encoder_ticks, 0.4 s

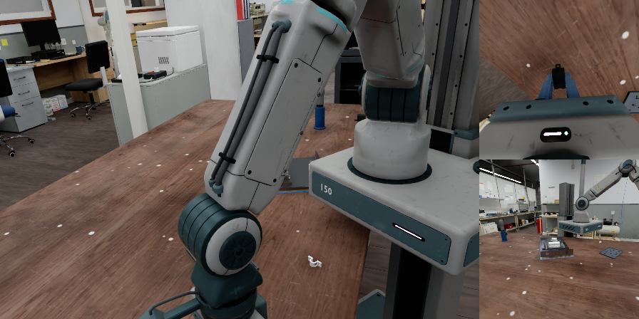R joints -30 45 -16 105 22 32 -3, 538 152 55, 0 0 -100, 5 -100 0, 23. Torso joints 524. Base. Camera 671 441 497, -46 -80 -40, -85 52 -7
1704,2565,1861,3246,2296,2417,2012,23,524,0,0,2048

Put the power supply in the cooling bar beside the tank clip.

1820,2491,1904,3399,2268,2324,1858,17,524,0,0,2048
